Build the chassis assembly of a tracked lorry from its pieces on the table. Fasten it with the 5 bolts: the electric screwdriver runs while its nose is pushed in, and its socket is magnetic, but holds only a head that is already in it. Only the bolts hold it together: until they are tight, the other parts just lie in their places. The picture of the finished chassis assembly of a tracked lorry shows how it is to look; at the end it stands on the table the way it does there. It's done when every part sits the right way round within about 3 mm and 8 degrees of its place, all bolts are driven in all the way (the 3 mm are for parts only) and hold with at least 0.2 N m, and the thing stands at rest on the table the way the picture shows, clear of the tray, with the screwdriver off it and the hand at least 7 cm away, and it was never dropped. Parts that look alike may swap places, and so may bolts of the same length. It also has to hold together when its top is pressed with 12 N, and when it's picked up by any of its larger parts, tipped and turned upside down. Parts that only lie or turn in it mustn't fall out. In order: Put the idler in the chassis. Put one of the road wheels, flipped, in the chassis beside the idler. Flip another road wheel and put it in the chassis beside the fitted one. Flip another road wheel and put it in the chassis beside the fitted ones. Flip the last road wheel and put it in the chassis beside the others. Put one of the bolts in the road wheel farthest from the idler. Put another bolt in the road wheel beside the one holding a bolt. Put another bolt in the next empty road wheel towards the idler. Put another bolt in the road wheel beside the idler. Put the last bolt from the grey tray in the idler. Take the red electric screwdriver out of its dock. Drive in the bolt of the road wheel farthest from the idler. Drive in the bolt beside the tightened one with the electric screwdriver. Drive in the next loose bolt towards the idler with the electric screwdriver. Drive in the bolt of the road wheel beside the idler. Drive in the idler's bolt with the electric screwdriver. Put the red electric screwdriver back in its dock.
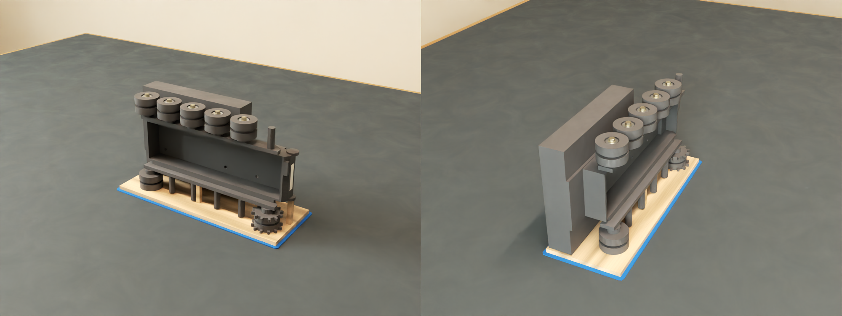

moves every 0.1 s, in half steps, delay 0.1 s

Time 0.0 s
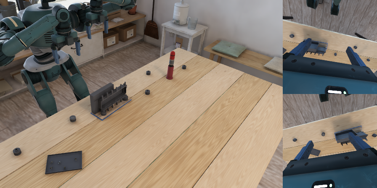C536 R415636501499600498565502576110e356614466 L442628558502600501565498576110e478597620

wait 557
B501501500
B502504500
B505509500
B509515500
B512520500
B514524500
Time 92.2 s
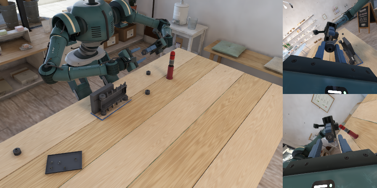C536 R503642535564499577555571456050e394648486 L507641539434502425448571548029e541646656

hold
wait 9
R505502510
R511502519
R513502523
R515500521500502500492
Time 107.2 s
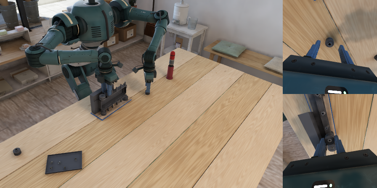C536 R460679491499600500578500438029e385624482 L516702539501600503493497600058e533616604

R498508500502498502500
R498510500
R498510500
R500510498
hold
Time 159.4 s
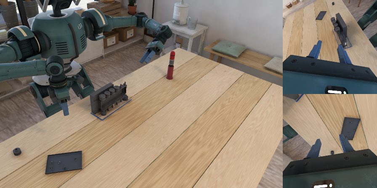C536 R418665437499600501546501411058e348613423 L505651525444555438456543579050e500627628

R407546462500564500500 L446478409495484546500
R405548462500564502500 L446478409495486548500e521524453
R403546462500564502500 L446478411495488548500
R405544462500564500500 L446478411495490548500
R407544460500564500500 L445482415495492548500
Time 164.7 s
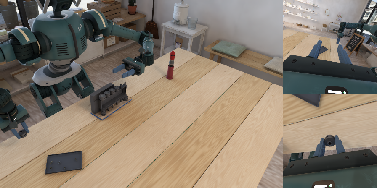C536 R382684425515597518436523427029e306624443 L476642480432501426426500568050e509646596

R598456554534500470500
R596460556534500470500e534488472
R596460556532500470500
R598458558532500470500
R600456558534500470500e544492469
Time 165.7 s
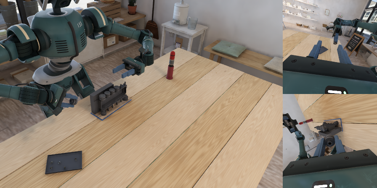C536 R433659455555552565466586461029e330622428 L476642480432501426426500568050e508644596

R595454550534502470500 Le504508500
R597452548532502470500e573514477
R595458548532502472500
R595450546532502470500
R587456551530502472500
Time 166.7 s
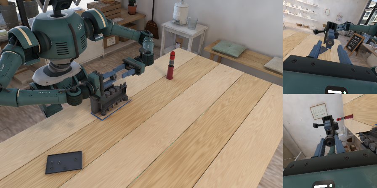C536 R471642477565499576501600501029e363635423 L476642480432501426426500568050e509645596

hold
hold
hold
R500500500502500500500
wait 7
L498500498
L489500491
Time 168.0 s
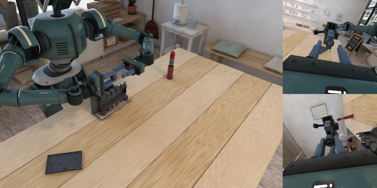C536 R471642477565498576501600501029e363635423 L476642480432501426426500568050e509645596

L483502485
L481502483
L483500483500500500492
L487500483
L491500487500500500473
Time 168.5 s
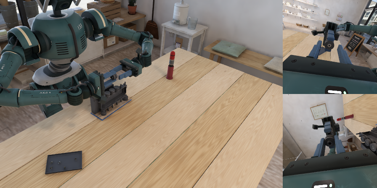C536 R472642477565498576501600501029e363635423 L472642476432501426426500568047e509646593

hold
hold
L500500500
hold
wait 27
R500500500500500500517
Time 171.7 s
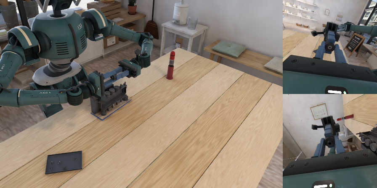C536 R471642477565498576501600501029e363635423 L471642474432501426426500568029e509646591

hold
hold
hold
R498500496 L502500504
R487500485 L513500517
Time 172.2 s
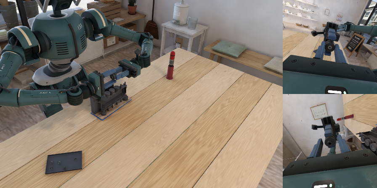C536 R471642477565498576501600501046e363635423 L471642475432501427427500568029e509646591

R474502470496500500500 L522504531504500496500
R457512449486500499500 L521514541519500483500
R446524431472500500478e446468499 L511526545534500472500e514414539
R445544427452496499500 L503532544544500463500
R448558433438492500500 L499534544548500461500
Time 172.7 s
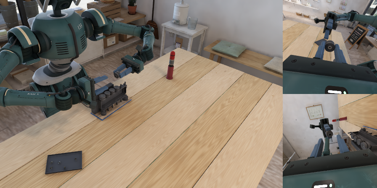C536 R462646465565509576502599487038e354632423 L475646484434522428426499567029e510637599

R452568433432488500500 L501536544550500459500
R452568431432484500500 L503534544550498459500
R452568431432478502500 L505532544548498461500
R450568431434474504500 L505530546548498461500
R450566433436472506500e494478500 L505528548548498459500
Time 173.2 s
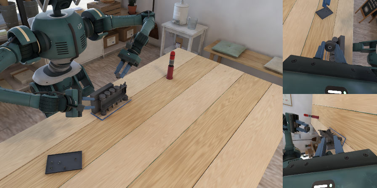C536 R449663446555553565509574433024e346624423 L475655496452571449425496566029e511615600

R448566431436468508500 L505526548550498459500
R446566429439466512500 L505526548550498459500
R447568427441462514500 L505528548548498461500
R447564427445460515500 L505536548546500461500
R446560429447458519500 L505546544540500465500e486464437
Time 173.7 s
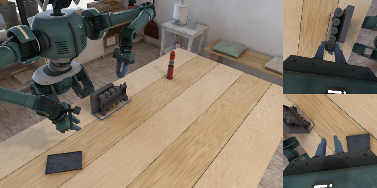C536 R434682425529588536533526409024e346621423 L477663510488599490422497562029e510598586

R444558429449456523500e512492497 L504552528527500476500
R444558429453456525500 L503548512511500489500
R450562435459458525500 L500536504
R457568449467466522500 L500522502
R474562468481480515500 L500510500
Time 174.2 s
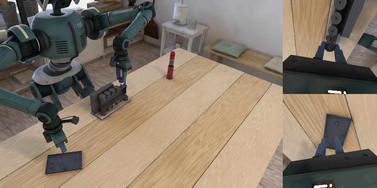C536 R420698408501600505563503422024e349621422 L478673514499600502422498562029e509597578

R489550483492490506500 L500506498
R500534494 L500504500
R504518500498500500500 L502504500
R502510502
R502508502
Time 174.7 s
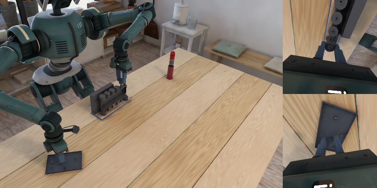C536 R419706405498600501566502425024e352624422 L478674514499600502422498562029e509598578

R502506500
R500504500
R500502500
hold
hold
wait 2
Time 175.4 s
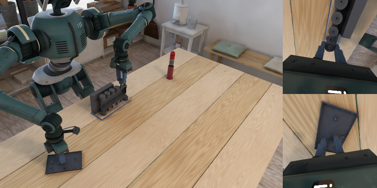C536 R420707405498600501566502425024e352624422 L478674514499600502422498562029e509598578

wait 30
L498500498
L496500498
L496502498
L496502496
L496504496
L498506498
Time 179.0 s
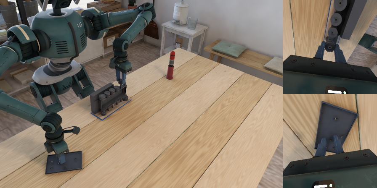C536 R420707405498600501566502425024e352624422 L477675513499600502422498562029e509598577

L500510500
L500512502
L500512502
L500516502
L500520502
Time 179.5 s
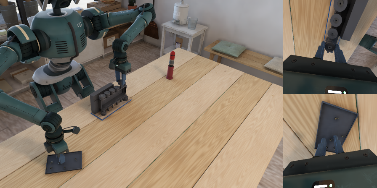C536 R420707405498600501566502425024e352624422 L477676513499600502422498562029e509599577

L500500500
L502500502
hold
hold
hold
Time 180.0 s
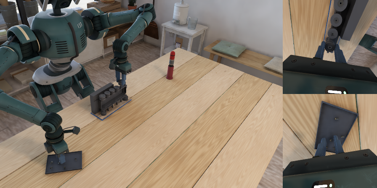C536 R420707405498600501566502425024e352624422 L477676513499600502422498562029e509599577

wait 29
L498498500498500502500
L496496498492500506500
L496498498491500509500
L500500500
hold
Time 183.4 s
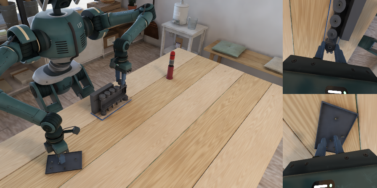C536 R420707405498600501566502425024e352624422 L477676513494600497422497562029e510600580

L500502500
hold
L502502502
L500502502
hold
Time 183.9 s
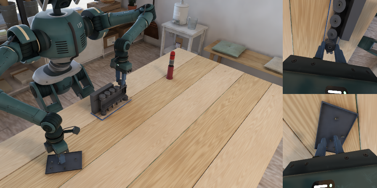C536 R420707405498600501566502425024e352624422 L477676513494600497422497562029e510601580

L498504500
L498508498
L498514498
L500500500500500500500
L498492500
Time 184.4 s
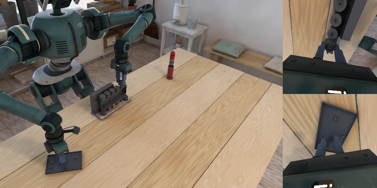C536 R420707405498600501566502425024e352624422 L477678513495600498422497562029e510601580

hold
hold
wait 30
L496502498500500502500
L496506498
L496510498
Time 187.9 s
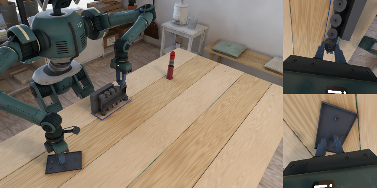C536 R420707405498600501566502425024e352624422 L477676513495600498422498562029e510601580

L496512498498500502500
L496512498
L496512498
L496514498
L496514500
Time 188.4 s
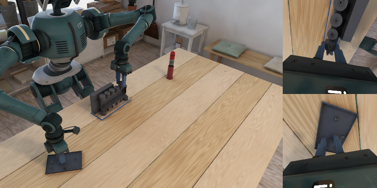C536 R420707405498600501566502425024e352624422 L477679513495600497422498562029e510602580

L498514498
L498500500
hold
hold
hold
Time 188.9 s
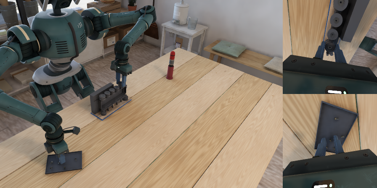C536 R420707405498600501566502425024e352624422 L477679513495600497422498562029e511603580

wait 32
L498504500
L498506500
L498510500
L500514500500500502500
L498518500
L500500500
hold
L500500500500500500500
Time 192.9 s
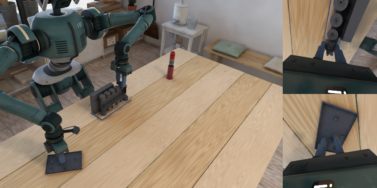C536 R420707405498600501566502425024e352624422 L477679513494600497422497562029e511603580

hold
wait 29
L498502500
L498504498500500502500
L500508498
L500512498498500502500
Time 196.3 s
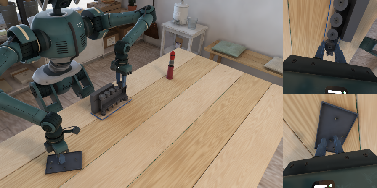C536 R420707405498600501566502425024e352624422 L477679513494600497422498562029e511603580

L500514498
L500500498500500500500
hold
hold
hold
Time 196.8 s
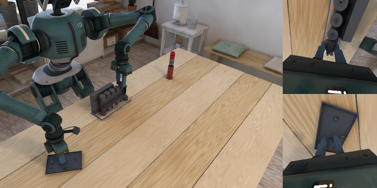C536 R420707405498600501566502425024e352624422 L477679513494600497422497562029e511603580

hold
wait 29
L498504498498500502500
L498508498
L498512500
L500514500
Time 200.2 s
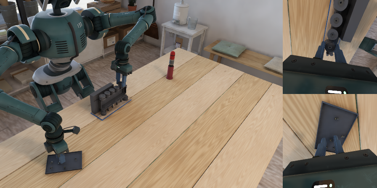C536 R420707405498600501566502425024e352624422 L477679513494600496422498562029e511603581

L500500500500500500500
hold
hold
hold
hold
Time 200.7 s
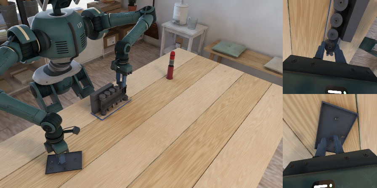C536 R420707405498600501566502425024e352624422 L477679513494600496422498562029e511603581

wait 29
L498502500500500502500
L498504500
L500508498
L500512498
L500516498
L500500500
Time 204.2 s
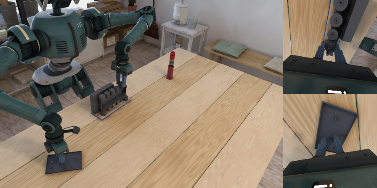C536 R420707405498600501566502425024e352624422 L477679513493600496422497562029e511604581

hold
hold
hold
hold
hold
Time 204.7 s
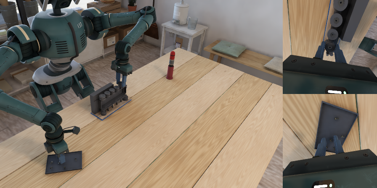C536 R420707405498600501566502425024e352624422 L477679513493600496422497562029e511604581

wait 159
L498500498
hold
L500500498
hold
L500500500
hold
L500502500
hold
hold
hold
L500504500
hold
L500508500
L500514500
L500518498
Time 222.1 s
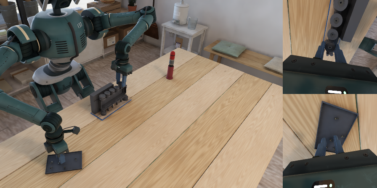C536 R420707405498600501566502425024e352624422 L477679513493600496422497562029e511604581

L500498498
hold
hold
hold
hold
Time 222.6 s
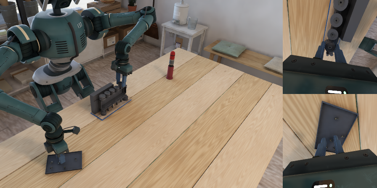C536 R420707405498600501566502425024e352624422 L477680513493600496422497562029e511604581

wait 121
L500498498
L500496500
hold
L500496502
hold
L500500502
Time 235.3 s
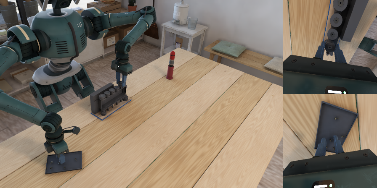C536 R420707405498600501566502425024e352624422 L477679513493600496422497562029e511604581

L500504502
L500508502
L500510502
L500508500
L498508500
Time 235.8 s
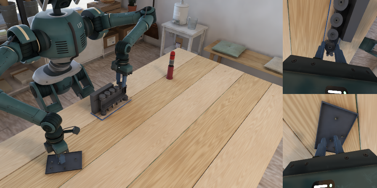C536 R420707405498600501566502425024e352624422 L477680513493600496422497562029e511604581

L498508502500500500500
L498508502
L498508502
hold
hold
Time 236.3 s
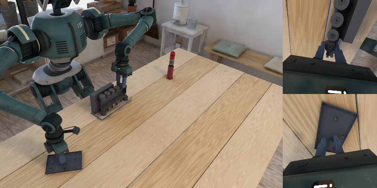C536 R420707405498600501566502425024e352624422 L477682513493600495422498562029e511605581

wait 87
R500500500500500500488
R500502500
R500504500
R500506500
R500508500
R500510502
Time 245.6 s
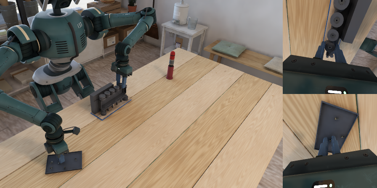C536 R420708405498600501566502425012e353625422 L477682513493600495422498562029e511605581

R500510502
hold
R500504500
R500504500
R500504500
